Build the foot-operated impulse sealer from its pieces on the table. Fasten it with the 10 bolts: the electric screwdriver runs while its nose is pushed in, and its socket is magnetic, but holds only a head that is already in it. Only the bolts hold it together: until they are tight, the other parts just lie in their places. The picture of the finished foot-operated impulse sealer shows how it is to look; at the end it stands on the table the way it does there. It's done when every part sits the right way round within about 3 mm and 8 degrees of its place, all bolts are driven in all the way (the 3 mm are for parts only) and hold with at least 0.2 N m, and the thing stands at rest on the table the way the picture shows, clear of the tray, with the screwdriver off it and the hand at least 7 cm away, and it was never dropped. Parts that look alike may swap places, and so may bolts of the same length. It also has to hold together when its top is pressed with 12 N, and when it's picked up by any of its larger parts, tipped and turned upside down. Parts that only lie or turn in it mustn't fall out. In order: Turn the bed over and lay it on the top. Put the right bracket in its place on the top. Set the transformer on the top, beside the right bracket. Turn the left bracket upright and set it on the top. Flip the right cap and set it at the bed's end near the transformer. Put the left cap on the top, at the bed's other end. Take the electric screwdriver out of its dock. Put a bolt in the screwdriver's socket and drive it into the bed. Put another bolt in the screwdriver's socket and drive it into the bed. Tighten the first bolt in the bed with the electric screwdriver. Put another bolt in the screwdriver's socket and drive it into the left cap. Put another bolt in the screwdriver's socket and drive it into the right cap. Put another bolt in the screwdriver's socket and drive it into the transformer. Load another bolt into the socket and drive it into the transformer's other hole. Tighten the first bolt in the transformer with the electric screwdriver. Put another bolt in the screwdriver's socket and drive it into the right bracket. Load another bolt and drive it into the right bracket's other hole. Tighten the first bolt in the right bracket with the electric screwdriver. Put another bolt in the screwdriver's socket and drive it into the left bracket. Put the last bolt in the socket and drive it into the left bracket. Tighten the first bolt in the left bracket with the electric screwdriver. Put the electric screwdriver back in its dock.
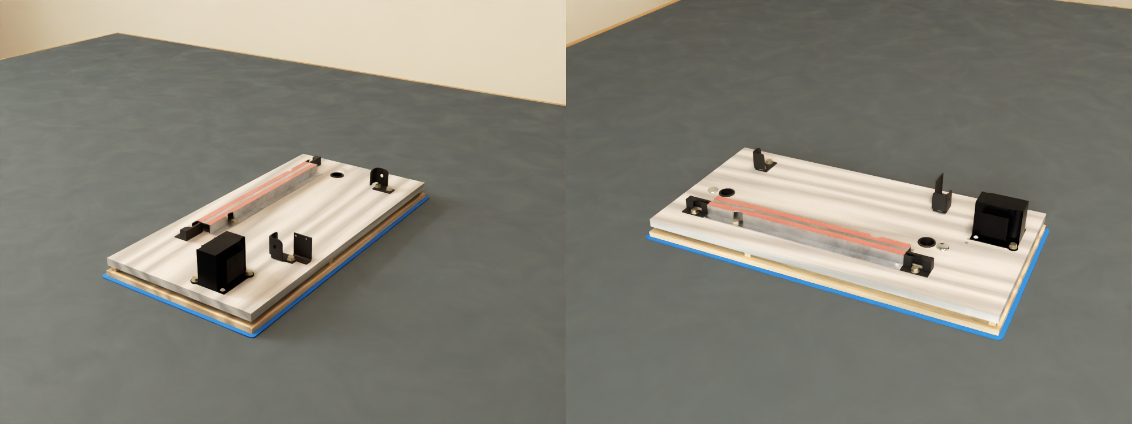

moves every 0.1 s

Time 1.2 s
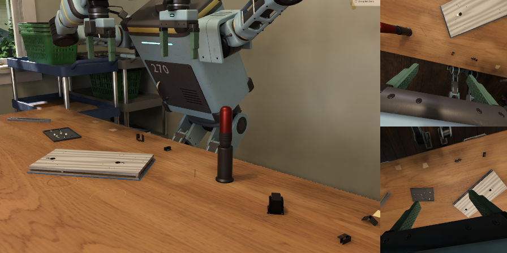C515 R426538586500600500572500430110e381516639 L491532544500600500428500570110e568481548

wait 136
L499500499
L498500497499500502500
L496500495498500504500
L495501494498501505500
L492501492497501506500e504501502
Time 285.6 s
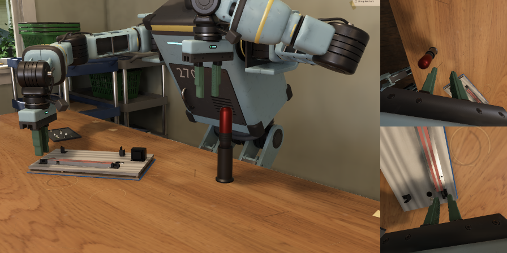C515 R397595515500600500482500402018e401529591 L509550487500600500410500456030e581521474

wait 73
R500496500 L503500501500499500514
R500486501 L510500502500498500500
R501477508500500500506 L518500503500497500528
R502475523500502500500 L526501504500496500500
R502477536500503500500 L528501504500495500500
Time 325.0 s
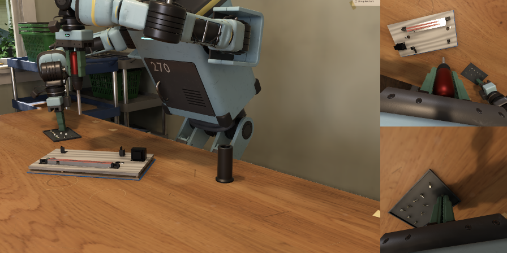C515 R380605611509600500493500600002e364539686 L415545548500600500417500556033e483507514

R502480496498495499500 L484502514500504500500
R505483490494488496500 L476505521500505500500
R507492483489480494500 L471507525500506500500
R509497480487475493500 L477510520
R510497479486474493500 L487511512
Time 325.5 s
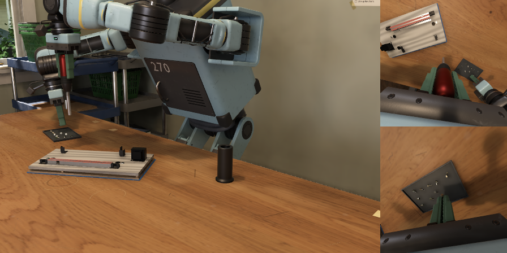C515 R383598605518598490467515593002e364538686 L404549558500600500422500563033e472508524

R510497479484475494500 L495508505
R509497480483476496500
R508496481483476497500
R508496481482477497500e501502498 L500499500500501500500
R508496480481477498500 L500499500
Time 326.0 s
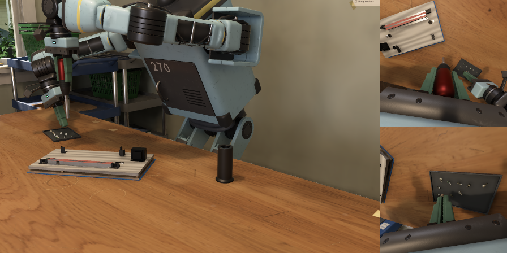C515 R388596594534590473433543560002e364541685 L402551559500600500422500563033e470509526

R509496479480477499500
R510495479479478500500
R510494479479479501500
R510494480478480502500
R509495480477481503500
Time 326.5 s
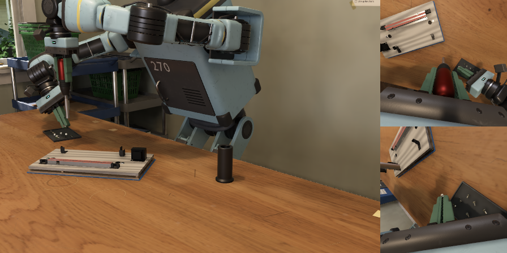C515 R394594582548577458418557509002e365546683 L402551560500600500423500563033e470509526

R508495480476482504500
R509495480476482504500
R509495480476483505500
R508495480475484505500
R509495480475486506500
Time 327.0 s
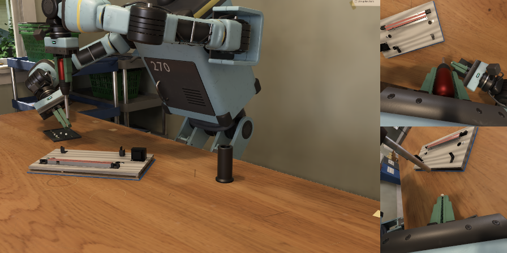C515 R398591571559558445419542458002e368554679 L402551559500600500423500563033e470509526

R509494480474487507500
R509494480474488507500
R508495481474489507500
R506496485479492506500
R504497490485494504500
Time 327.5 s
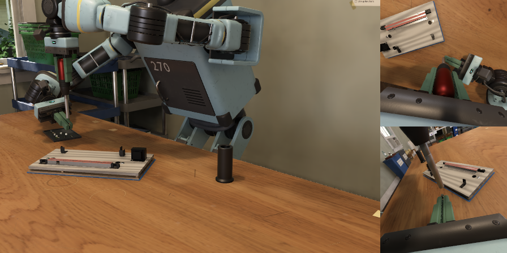C515 R403588561566538435428506430002e373565674 L402551559500600500423500563033e470509526

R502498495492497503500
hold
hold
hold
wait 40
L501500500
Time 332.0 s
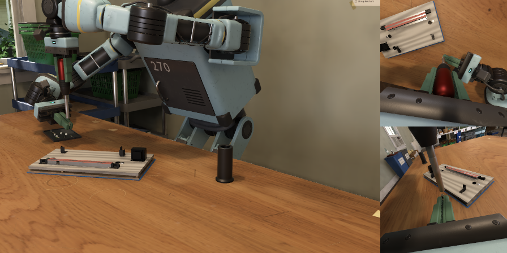C515 R403588560567535435430499428002e374566673 L402551560500600500423500563033e470509526

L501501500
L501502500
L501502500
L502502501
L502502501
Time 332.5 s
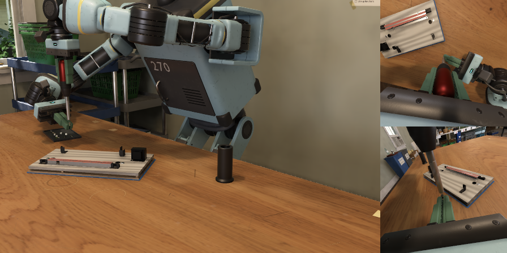C515 R403588560567535435430499428002e374566673 L403553560500600500423500563033e471510525

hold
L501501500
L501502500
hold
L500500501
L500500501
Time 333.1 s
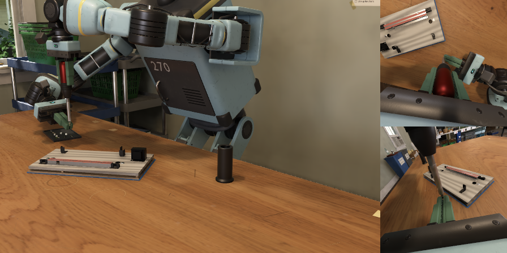C515 R403588560567535435430499428002e374566673 L403554560500600500423500563033e471510524

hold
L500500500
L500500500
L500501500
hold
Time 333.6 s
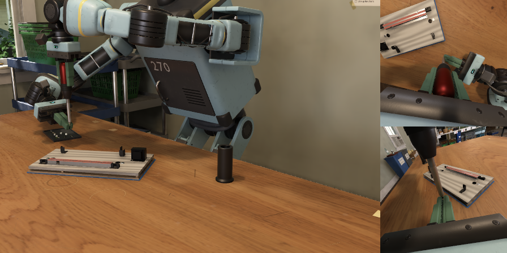C515 R403588560567535435430499428002e374566673 L403554560500600500423500563033e471511525

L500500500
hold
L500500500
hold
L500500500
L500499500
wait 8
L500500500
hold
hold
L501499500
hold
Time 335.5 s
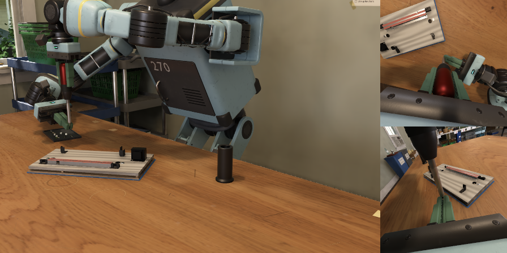C515 R403588560567535435430499428002e374566673 L403555560500600500423500563033e471511524

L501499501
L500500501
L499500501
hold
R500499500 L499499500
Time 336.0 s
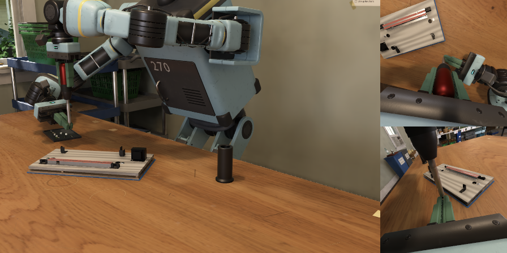C515 R403588560567535435430499428002e374566673 L403555560500600500423500563033e471511525

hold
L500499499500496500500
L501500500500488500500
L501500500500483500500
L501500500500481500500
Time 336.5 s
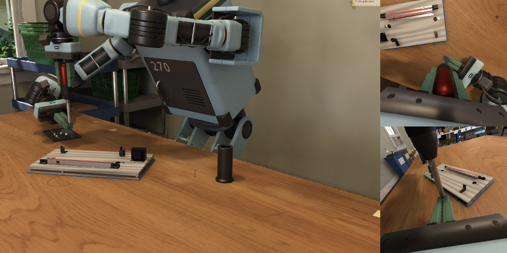C515 R403588560567535435430499428002e374566673 L403555560500600500412500548033e471511525

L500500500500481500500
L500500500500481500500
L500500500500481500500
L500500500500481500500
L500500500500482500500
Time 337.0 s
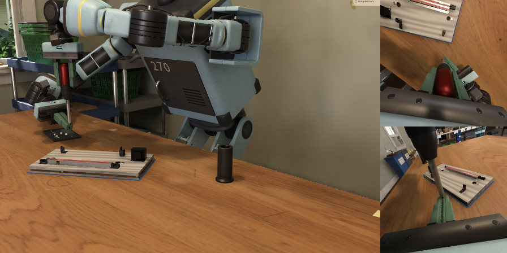C515 R403588560567536435430499428002e374566673 L403555560500600500401500514033e471510524

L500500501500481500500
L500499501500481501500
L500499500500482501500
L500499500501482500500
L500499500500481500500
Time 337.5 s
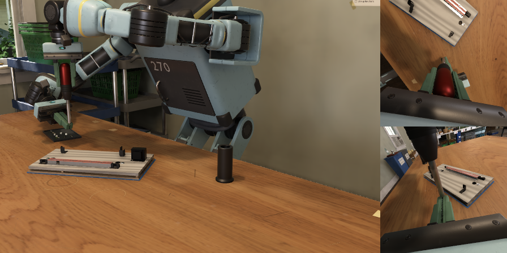C515 R403587560567535435430499428001e374566673 L403555560500600500402500478033e471510524

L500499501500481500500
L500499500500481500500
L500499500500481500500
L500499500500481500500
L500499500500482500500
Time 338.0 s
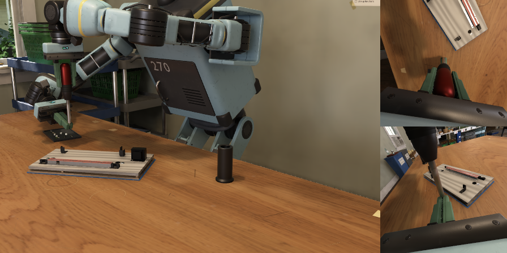C515 R403587560567535435430499428001e374566673 L403555560500600500416500445033e471510524

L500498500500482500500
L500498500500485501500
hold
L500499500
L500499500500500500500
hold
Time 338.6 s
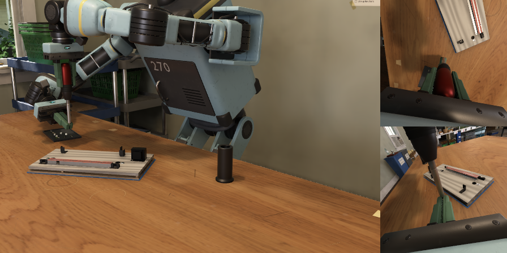C515 R403587560567535434430499428002e374566673 L403555560500600500427500432033e472510524

Le498509501
hold
hold
hold
hold
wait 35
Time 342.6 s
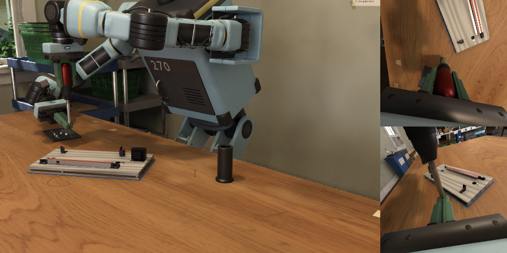C515 R403587560567535434430499428002e374566673 L403555560500600500427500432033e471512524

R500500500500500500515
R500501500500500500508 L500499500
L500500500
hold
L500500500
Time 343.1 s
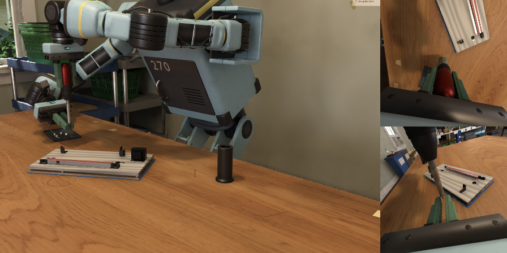C515 R403588560567535435430499428010e374566673 L403555560499600500427500432033e471512524

R496498504
R489497512501500500500
R487500518508502502500
R489505521518504504500
R492508522524506505500 L502496497500502500500
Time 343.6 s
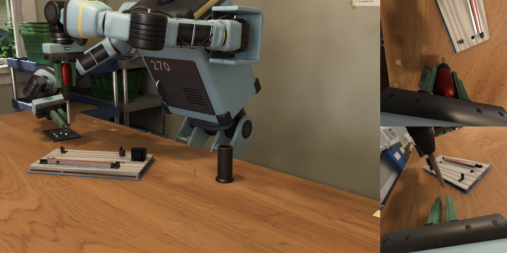C515 R398589568563549439427509432010e371560678 L403555560500600500426500432033e471512524

R494509523526507505500 L506491492500504500500
R495509523526509506500 L515493481500508500500
R494508522526510508500 L524501469500513500500
R494508521525511508500 L529507461500516500500
R494508521524512509500 L530507459500517500500
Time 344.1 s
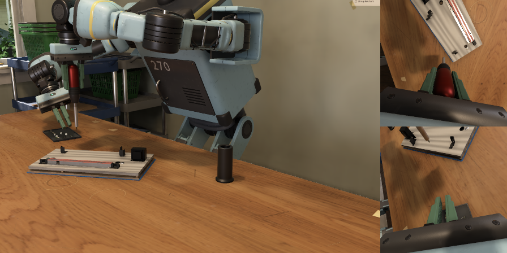C515 R395593580544580460414526456010e366548679 L414555545499600500413499450033e481513514

R493508523524512510500 L530507459500518499500
R493507523523513510500 L529508460500518499500
R493507523522514511500 L529509460500517500500
R493506523521514512500 L530510461500517500500
R493506522520515514500 L530510461500517500500
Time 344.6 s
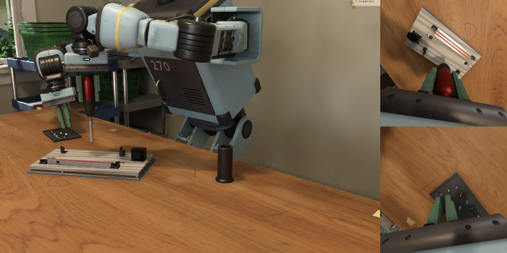C515 R391597593519598489402517490010e364544674 L431561523499600500402500481033e502518502

R493505521518515514500 L528508462500517499500
R494504518515512512500 L521509470500514499500
R496503514511509509500 L514511482500508500500
R498502509507505506500 L507509492499504500500
L502503497
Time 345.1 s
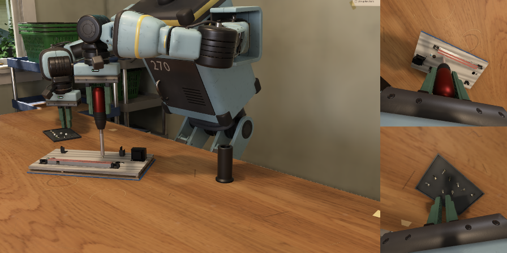C515 R388599600500600508400500509010e363543669 L439566512500600500400500499033e514521498

hold
hold
hold
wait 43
R500504500 L500503500
R500509500 L500508500
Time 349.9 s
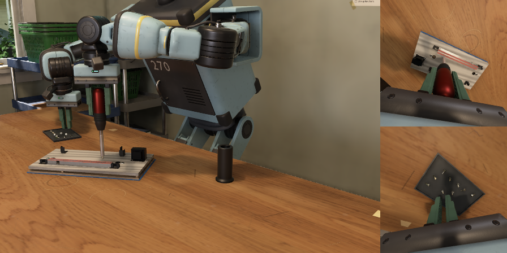C515 R388600600501600509400500509010e363544668 L439567512500600500400500499033e514521498

R500512500 L500509500
R499512500 L499505499
R499509500 L499502499
R500506500 L500502500
L500502500
